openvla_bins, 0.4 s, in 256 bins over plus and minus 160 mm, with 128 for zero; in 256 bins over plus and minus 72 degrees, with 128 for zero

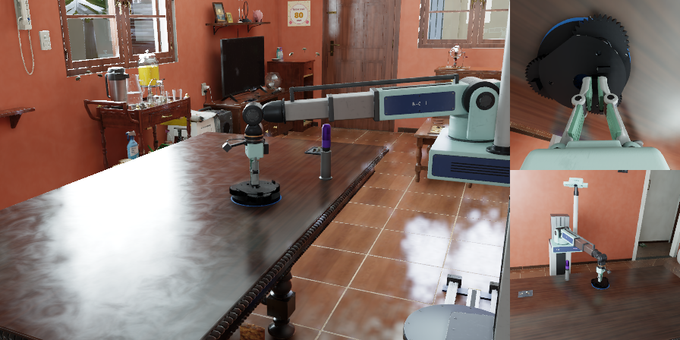R -1 33 1748, 2 96 28, -17 -28 95, 8. Base. Camera 578, -2 -96 -28

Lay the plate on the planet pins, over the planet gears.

128 129 132 128 128 128 1 128 128 128
